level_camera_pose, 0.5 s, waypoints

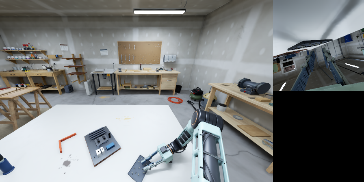R 60 674 376, -90 31 -31, 33 0 -94, 28. Base. Camera 719, 0 37 93, 100 0 0
R515668344410531469533500406028 B500500500

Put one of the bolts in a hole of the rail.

R515671344410531469532499405010
